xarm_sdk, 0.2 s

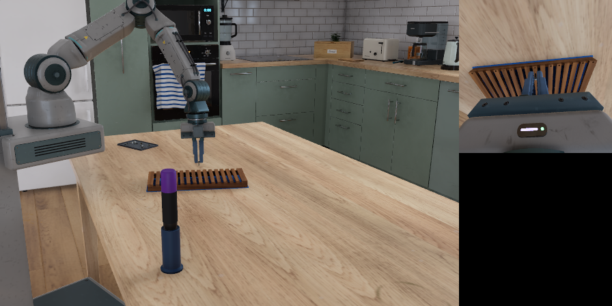R 413 -299 62, -6 -9 -99, 79 -61 1, 6. Base. Camera -593 -1488 513, 67 69 -27, 72 -69 0
arm.set_servo_cartesian([412.7, -298.8, 62.5, 179.4, 6.4, 52.3])
arm.set_gripper_position(45)
base.move(0.0, 0.0, 0.0)

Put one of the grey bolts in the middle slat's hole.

arm.set_servo_cartesian([413.8, -295.8, 56.4, 179.4, 6.4, 52.3])
arm.set_gripper_position(1)
